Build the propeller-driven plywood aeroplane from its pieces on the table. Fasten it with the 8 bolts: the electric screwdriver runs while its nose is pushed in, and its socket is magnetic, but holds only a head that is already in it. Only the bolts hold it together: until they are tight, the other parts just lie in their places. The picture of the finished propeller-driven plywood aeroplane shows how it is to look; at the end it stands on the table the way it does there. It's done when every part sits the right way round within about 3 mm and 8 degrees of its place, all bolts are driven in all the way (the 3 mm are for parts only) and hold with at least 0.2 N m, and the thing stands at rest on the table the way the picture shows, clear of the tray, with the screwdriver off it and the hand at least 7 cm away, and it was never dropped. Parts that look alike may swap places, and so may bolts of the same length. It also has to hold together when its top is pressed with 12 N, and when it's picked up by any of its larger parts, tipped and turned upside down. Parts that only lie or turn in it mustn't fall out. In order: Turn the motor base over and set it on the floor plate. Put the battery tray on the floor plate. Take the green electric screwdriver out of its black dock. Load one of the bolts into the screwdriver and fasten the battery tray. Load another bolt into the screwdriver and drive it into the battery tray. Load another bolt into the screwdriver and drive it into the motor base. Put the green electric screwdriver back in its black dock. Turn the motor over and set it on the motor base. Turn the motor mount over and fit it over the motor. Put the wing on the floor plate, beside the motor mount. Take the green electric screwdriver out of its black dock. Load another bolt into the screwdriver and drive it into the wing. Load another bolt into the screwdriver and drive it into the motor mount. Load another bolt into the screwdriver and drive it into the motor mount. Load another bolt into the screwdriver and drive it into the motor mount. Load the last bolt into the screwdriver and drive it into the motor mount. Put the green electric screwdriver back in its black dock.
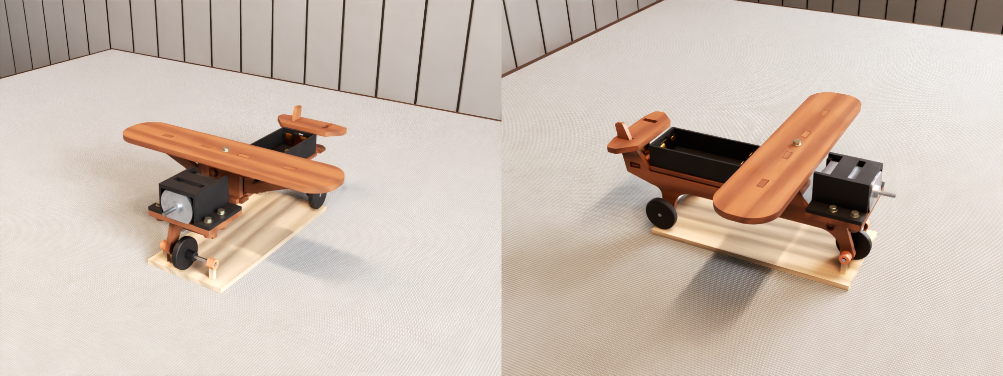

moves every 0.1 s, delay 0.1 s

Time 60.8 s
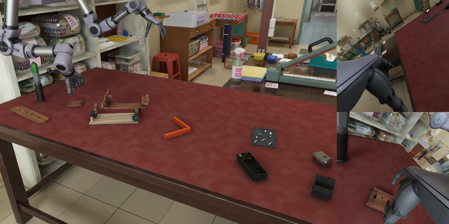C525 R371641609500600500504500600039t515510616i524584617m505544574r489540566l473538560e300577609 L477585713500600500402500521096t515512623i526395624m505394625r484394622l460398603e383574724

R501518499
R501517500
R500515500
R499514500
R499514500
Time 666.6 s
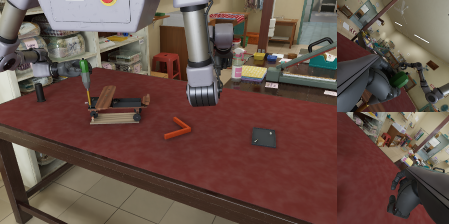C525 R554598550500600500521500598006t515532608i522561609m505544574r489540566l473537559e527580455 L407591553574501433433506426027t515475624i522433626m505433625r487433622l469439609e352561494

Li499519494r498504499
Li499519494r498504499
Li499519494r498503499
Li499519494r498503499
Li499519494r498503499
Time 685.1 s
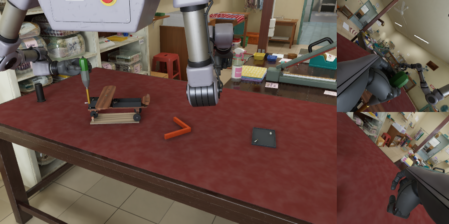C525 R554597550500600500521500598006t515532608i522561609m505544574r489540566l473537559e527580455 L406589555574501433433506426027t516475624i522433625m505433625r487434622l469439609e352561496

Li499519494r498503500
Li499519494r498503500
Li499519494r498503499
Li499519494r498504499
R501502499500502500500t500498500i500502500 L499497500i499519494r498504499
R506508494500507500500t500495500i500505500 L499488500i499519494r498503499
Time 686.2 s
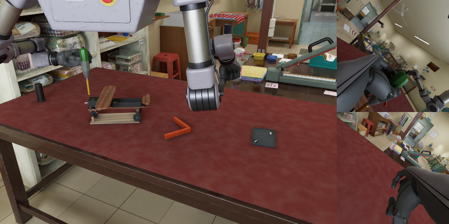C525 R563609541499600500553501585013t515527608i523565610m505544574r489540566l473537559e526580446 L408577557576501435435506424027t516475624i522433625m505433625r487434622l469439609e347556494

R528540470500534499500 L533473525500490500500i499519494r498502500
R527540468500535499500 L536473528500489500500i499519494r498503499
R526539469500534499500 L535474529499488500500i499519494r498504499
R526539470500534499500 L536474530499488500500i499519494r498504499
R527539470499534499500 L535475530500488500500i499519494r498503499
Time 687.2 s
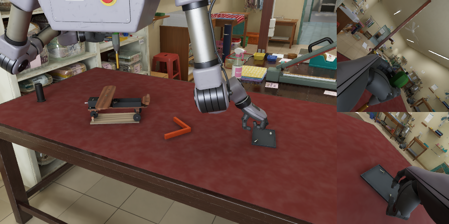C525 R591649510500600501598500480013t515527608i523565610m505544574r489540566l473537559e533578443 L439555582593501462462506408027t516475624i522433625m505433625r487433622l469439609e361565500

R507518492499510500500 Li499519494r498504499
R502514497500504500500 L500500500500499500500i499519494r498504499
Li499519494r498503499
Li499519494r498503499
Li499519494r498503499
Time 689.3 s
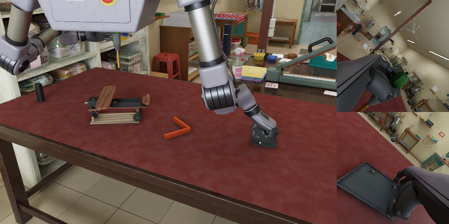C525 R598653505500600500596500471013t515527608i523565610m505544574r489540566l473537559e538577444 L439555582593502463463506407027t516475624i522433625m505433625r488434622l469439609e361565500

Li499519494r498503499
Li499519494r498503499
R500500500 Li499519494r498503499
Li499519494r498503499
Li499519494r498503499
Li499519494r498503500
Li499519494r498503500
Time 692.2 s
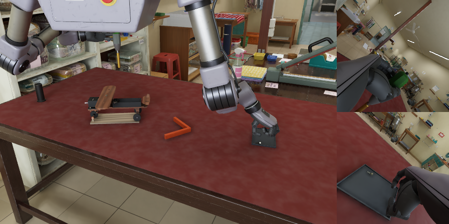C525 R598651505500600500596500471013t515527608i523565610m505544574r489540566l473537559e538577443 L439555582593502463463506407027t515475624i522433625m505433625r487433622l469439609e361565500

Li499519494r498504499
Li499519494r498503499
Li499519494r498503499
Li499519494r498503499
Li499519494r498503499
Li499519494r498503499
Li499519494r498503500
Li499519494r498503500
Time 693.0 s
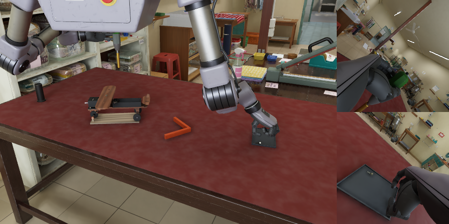C525 R598651505500600500596500471013t515527608i523565610m505544574r489540566l473537559e538577443 L439555582593502463463506407027t515475624i522433625m505433625r487433622l469439609e361565500

Li499519494r498503499
Li499519494r498504499
Li499519494r498504499
Li499519494r498503499
Li499519494r498503499
Li499519494r498503499
Li499519494r498503500
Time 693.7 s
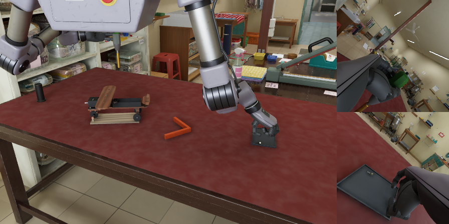C525 R598651505500600500596500471013t515527608i523565610m505544574r489540566l473537559e538577443 L439555582593502463463506407027t515475624i522433625m505433625r487433622l469439609e361565500

Li499519494r498503500
Li499519494r498503499
Li499519494r498504499
Li499519494r498504499
Li499519494r498503499
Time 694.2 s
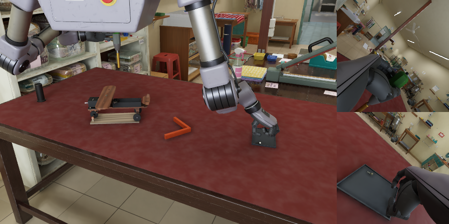C525 R598651505500600500596500471013t515527608i523565610m505544574r489540566l473537559e538577443 L439555582593502463463506407027t515475624i522433625m505433625r487433622l469439609e361565500

Li499519494r498503499
Li499519494r498503499
Li499519494r498503499
Li499519494r498503499
Li499519494r498503500
Li499519494r498503500
Lt505468488i499519494r498503499
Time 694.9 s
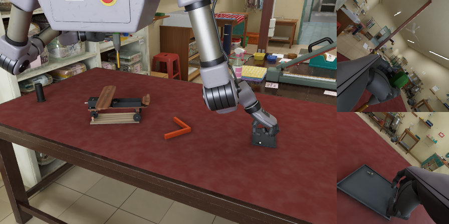C525 R598651505500600500596500471013t515527608i523565610m505544574r489540566l473537559e538577443 L439555582593502463463506407027t515475624i522433625m505433625r487433622l469439609e361565500

Li499519494r498504499
Li499519494r498504499
Li499519494r498503499
Li499519494r498503499
Li499519494r498503499
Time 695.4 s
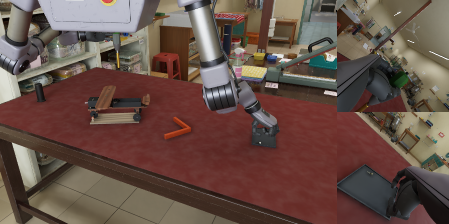C525 R598651505500600500596500471013t515527608i523565610m505544574r489540566l473537559e538577443 L439555582593502463463506407027t516475624i522433626m505433625r487433622l469439609e361565500

Li499519494r498503500
Li499519494r498503500
Li499519494r498503499
Li499519494r498504499
Li499519494r498504499
Li499519494r498503499
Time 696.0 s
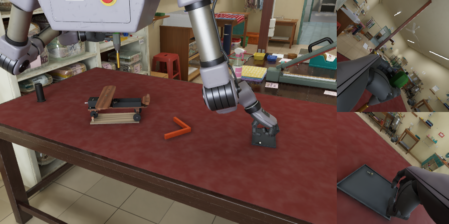C525 R598651505500600500596500471013t515527608i523565610m505544574r489540566l473537559e538577443 L439555582593502463463506407027t516475624i522433626m505433625r487434622l469439609e361565500

Li499519494r498503499
Li499519494r498503499
Li499519494r498503500
Li499519494r498503500
Li499519494r498503499
Li499519494r498504499
Li499519494r498504499
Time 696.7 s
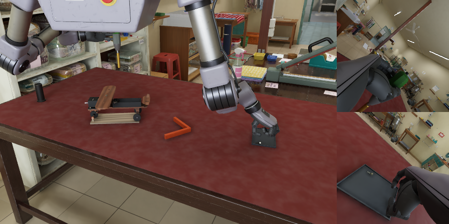C525 R598651505500600500596500471013t515527608i523565610m505544574r489540566l473537559e538577443 L439555582593502463463506407027t516475624i522433626m505433625r487434622l469439609e361565500

Li499519494r498503499
Li499519494r498503499
Li499519494r498503499
Li499519494r498503499
Li499519494r498503499
Li499519494r498503500
Li499519494r498503500
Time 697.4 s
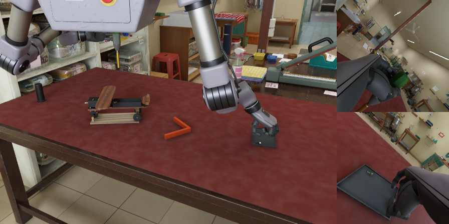C525 R598651505500600500596500471013t515527608i523565610m505544574r489540566l473537559e538577443 L439555582593502463463506407027t516475624i522433626m505433625r487434622l469439609e361565500

Li499519494r498503499
Li499519494r498504499
Li499519494r498504499
Li499519494r498503499
Li499519494r498503499
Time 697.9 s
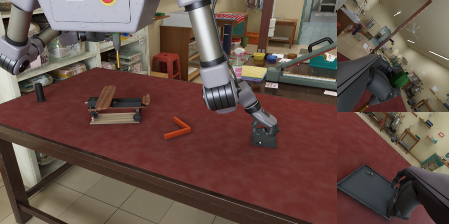C525 R598651505500600500596500471013t515527608i523565610m505544574r489540566l473537559e538577443 L439555582593502463463506407027t516475624i522433626m505433625r488434622l469439609e361565500

Li499519494r498503499
Li499519494r498503499
Li499519494r498503499
Li499519494r498503500
Li499519494r498503500
Li499519494r498503499
Li499519494r498504499
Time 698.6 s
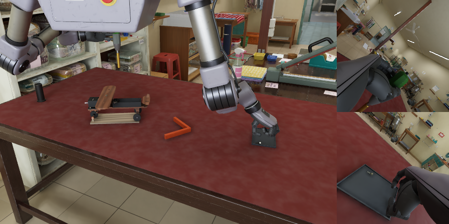C525 R598651505500600500596500471013t515527608i523565610m505544574r489540566l473537559e538577443 L439555582593502463463506407027t516475624i522433626m505433625r487433622l469439609e361565500

Li499519494r498504499
Li499519494r498503499
Li499519494r498503499
Li499519494r498503499
Li499519494r498503499
Li499519494r498503500
Li499519494r498503500
Li499519494r498503499
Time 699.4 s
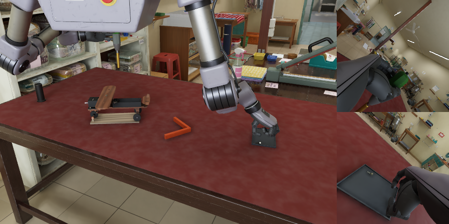C525 R598651505500600500596500471013t515527608i523565610m505544574r489540566l473537559e538577443 L439555582593502463463506407027t516475624i522433626m505433625r487433622l469439609e361565500

Li499519494r498504499
Li499519494r498504499
Lt504467488i499519494r498503499
Li499519494r498503499
Li499519494r498503499
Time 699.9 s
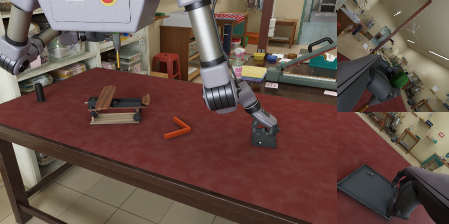C525 R598651505500600500596500471013t515527608i523565610m505544574r489540566l473537559e538577443 L439555582593502463463506407027t516475624i522433626m505433625r487434622l469439609e361565500

Li499519494r498503499
Li499519494r498503499
Li499519494r498503499
Li499519494r498503500
Li499519494r498503500
Li499519494r498503499
Li499519494r498504499
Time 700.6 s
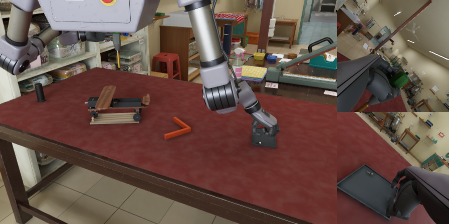C525 R598651505500600500596500471013t515527608i523565610m505544574r489540566l473537559e538577443 L439555582593502463463506407027t515475624i522433626m505433625r487433622l469439609e361565500

Li499519494r498504499
Li499519494r498503499
Li499519494r498503499
Li499519494r498503499
Li499519494r498503499
Li499519494r498503499
Li499519494r498503500
Li499519494r498503500
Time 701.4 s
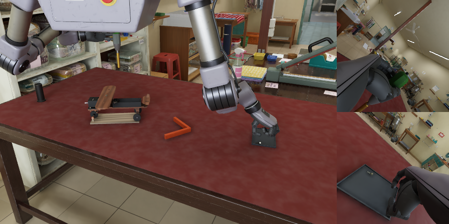C525 R598651505500600500596500471013t515527608i523565610m505544574r489540566l473537559e538577443 L439555582593502463463506407027t515475624i522433626m505433625r487433622l469439609e361565500

Li499519494r498503499
Li499519494r498504499
Li499519494r498504499
Li499519494r498503499
Li499519494r498503499
Li499519494r498503499
Li499519494r498503499
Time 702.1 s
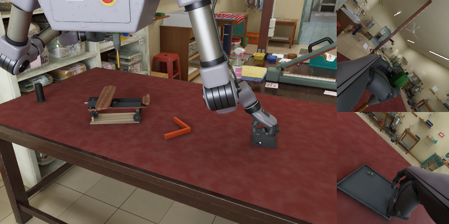C525 R598651505500600500596500471013t515527608i523565610m505544574r489540566l473537559e538577443 L439555582593502463463506407027t515475624i522433626m505433625r487433622l469439609e361565500

Li499519494r498503500
Lt505468488i499519494r498503500
Li499519494r498503499
Li499519494r498504499
Li499519494r498504499
Li499519494r498503499
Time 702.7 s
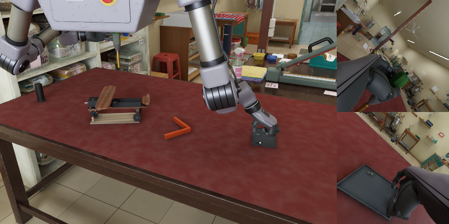C525 R598651505500600500596500471013t515527608i523565610m505544574r489540566l473537559e538577443 L439555582593502463463506407027t515475624i522433626m505433625r487433622l469439609e361565500

Li499519494r498503499
Li499519494r498503499
Li499519494r498503500
Li499519494r498503500
Li499519494r498503499
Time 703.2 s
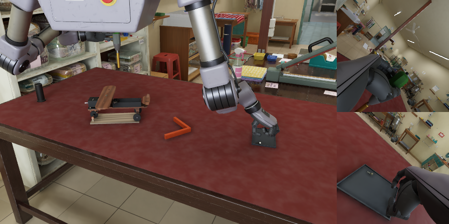C525 R598651505500600500596500471013t515527608i523565610m505544574r489540566l473537559e538577443 L439555582593502463463506407027t515475624i522433626m505433625r487433622l469439609e361565500

Li499519494r498504499
Li499519494r498504499
Li499519494r498503499
Li499519494r498503499
Li499519494r498503499
Li499519494r498503500
Li499519494r498503500
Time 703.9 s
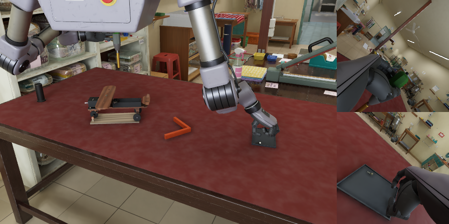C525 R598651505500600500596500471013t515527608i523565610m505544574r489540566l473537559e538577443 L439555582593502463463506407027t515475624i522433626m505433625r487433622l469439609e361565500

Li499519494r498503499
Li499519494r498504499
Li499519494r498504499
Li499519494r498503499
Li499519494r498503499
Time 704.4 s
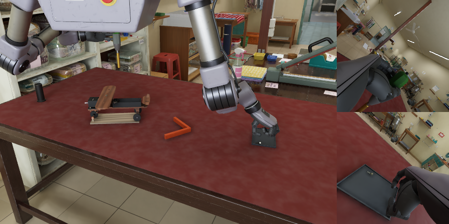C525 R598651505500600500596500471013t515527608i523565610m505544574r489540566l473537559e538577443 L439555582593502463463506407027t515475624i522433626m505433625r487433622l469439609e361565500

Li499519494r498503499
Li499519494r498503499
Li499519494r498503499
Li499519494r498503500
Li499519494r498503500
Li499519494r498503499
Li499519494r498504499
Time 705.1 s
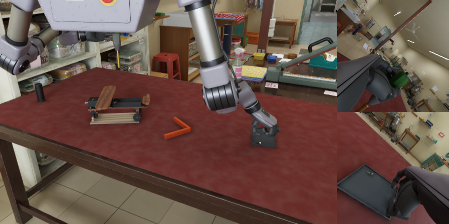C525 R598651505500600500596500471013t515527608i523565610m505544574r489540566l473537559e538577443 L439555582593502463463506407027t515475624i522433626m505433625r487433622l469439609e361565500

Li499519494r498504499
Li499519494r498503499
Li499519494r498503499
Li499519494r498503499
Li499519494r498503500
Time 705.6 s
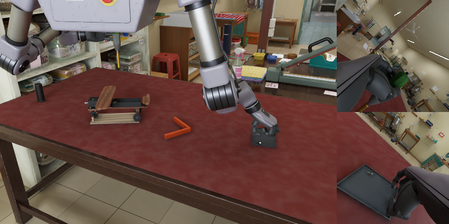C525 R598651505500600500596500471013t515527608i523565610m505544574r489540566l473537559e538577443 L439555582593502463463506407027t515475624i522433626m505433625r487433622l469439609e361565500

Li499519494r498503500
Li499519494r498503499
Li499519494r498504499
Li499519494r498504499
Li499519494r498503499
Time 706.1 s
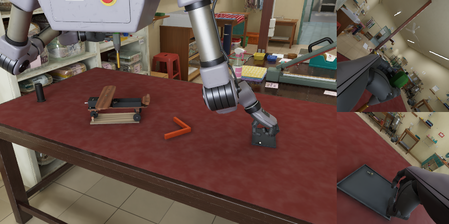C525 R598651505500600500596500471013t515527608i523565610m505544574r489540566l473537559e538577443 L439555582593502463463506407027t515475624i522433626m505433625r487433622l469439609e361565500

Li499519494r498503499
Li499519494r498503499
Li499519494r498503499
Li499519494r498503499
Li499519494r498503500
Li499519494r498503500
Li499519494r498503499
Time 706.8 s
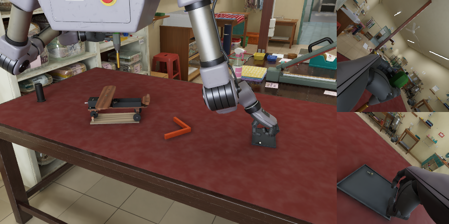C525 R598651505500600500596500471013t515527608i523565610m505544574r489540566l473537559e538577443 L439555582593502463463506407027t515475624i522433626m505433625r487433622l469439609e361565500

Li499519494r498504499
Li499519494r498504499
Li499519494r498503499
Li499519494r498503499
R497504497500498500500 Li499519494r498503499
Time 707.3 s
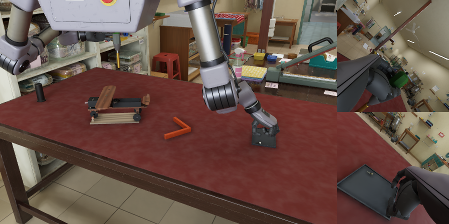C525 R598651505500600500596500471013t515527608i523565610m505544574r489540566l473537559e538577443 L439555582593502463463506407027t515475624i522433626m505433625r487433622l469439609e361565500

R494510493500494500500 Li499519494r498503499
R493514492500493500500 Li499519494r498503500
R495512495500495499500 Li499519494r498503500
R499508499 Li499519494r498503499
R503505500 Li499519494r498504499
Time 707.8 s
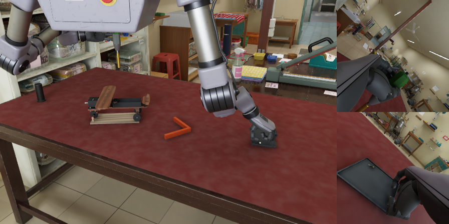C525 R596655503500600500598500479013t515527608i523565610m505544574r489540566l473537559e536577440 L439555582593502463463505407027t515475624i522433626m505433625r487433622l469439609e361565500

R506503499 Li499519494r498504499
R508501499 Li499519494r498503499
R509501498 Li499519494r498503499
R510501498 Li499519494r498503499
R510500498t500500501 Li499519494r498503499
